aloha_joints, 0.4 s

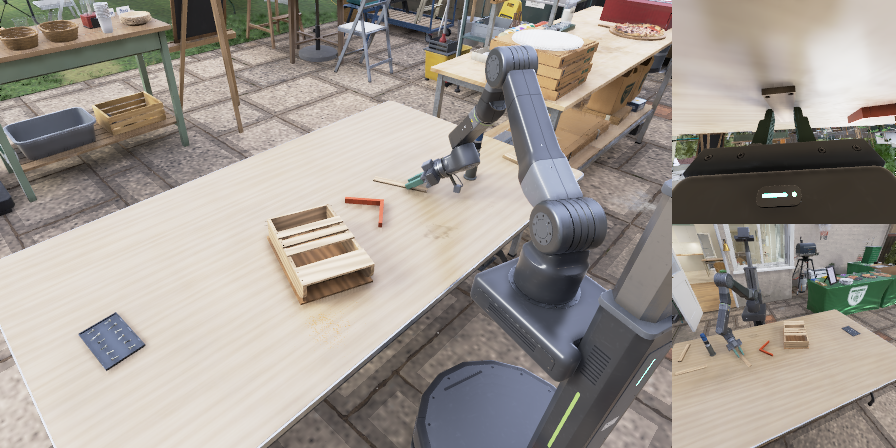R joints 16 64 74 82 41 57, 690 -44 777, 60 50 -63, -64 77 0, 27. Torso joints 454. Base. Camera -418 810 1645, 71 -36 -61, -45 -89 0
[0.284, 1.125, 1.295, 1.431, 0.713, 0.997, 0.25, 0.454, 0.000, 0.000, 0.000]

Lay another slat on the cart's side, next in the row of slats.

[0.279, 1.102, 1.302, 1.409, 0.710, 1.029, 0.00, 0.454, 0.000, 0.000, 0.000]
